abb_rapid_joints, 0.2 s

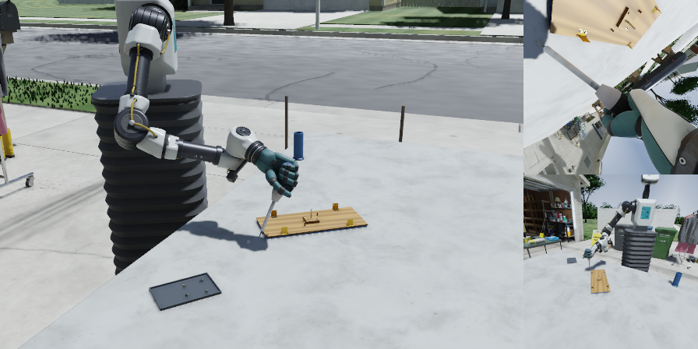R joints -17 37 94 -37 -46 -22, 381 -580 177, 17 -98 -10, 85 20 -48, 0, tips 35 63 103, 20 37 68, 6 35 69, -9 32 64, -22 32 60. Torso joints 430. Base. Camera 208 -1821 692, 8 93 -35, 100 -9 -1
MoveAbsJ [-16.9,37.3,93.9,-37.1,-46.0,-21.6], vmax, fine, tool0;
g_MoveTo 0.0;
Set_thumb [35.2,63.5,102.7];
Set_index [19.7,37.0,68.1];
Set_middle [5.6,34.5,68.9];
Set_ring [-9.3,31.8,63.6];
Set_little [-22.0,31.6,60.2];
Set_torso [430.0];
Set_base [0.0,0.0,0.0];

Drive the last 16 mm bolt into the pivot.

MoveAbsJ [-12.5,31.1,94.4,-44.8,-43.6,-17.0], vmax, fine, tool0;
Set_thumb [34.7,64.9,101.9];
Set_index [20.6,45.8,55.4];
Set_middle [4.6,45.5,61.9];
Set_ring [-10.2,43.7,54.6];
Set_little [-21.0,39.4,47.9];
Set_base [0.0,-0.1,0.0];
